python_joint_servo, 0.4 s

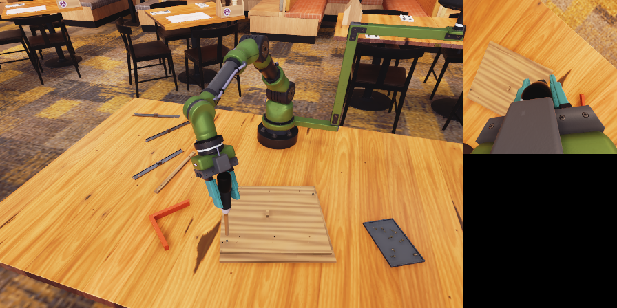R joints 16 40 8 65 -1 76 -91, 575 -22 193, 27 36 -89, 79 -61 0, 39. Camera 1059 164 720, -75 -26 -60, -31 95 -2
arm.servo_j([0.275, 0.690, 0.145, 1.139, -0.012, 1.322, -1.586])
arm.gripper.move(0.039)

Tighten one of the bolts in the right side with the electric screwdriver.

arm.servo_j([0.271, 0.704, 0.146, 1.134, -0.007, 1.306, -1.583])
arm.gripper.move(0.029)
